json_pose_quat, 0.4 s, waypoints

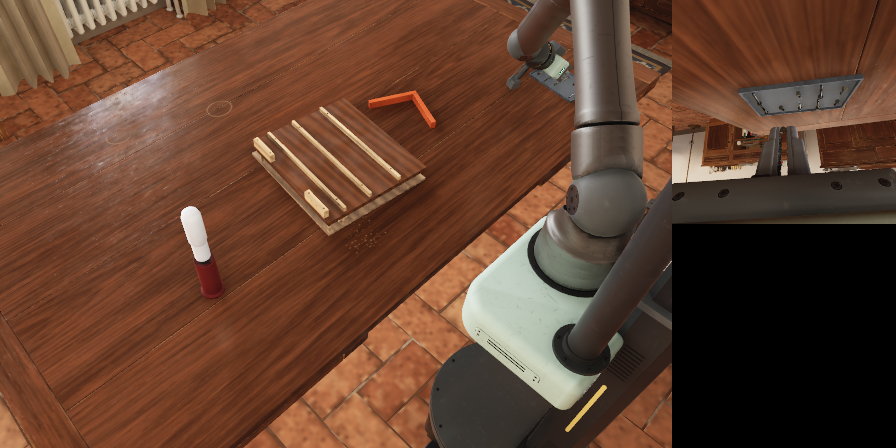R 399 -543 68, -17 -76 -63, 98 -21 0, 6. Base. Camera -114 730 963, 47 -43 -77, -68 -73 0
{"arm": {"position": [0.399, -0.543, 0.068], "rotation": [0.268, 0.703, 0.566, -0.336], "gripper": 0.006}, "base": [0.000, 0.000, 0.000]}

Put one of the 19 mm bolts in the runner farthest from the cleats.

{"arm": {"position": [0.451, -0.453, 0.106], "rotation": [0.193, 0.733, 0.602, -0.253], "gripper": 0.000}}
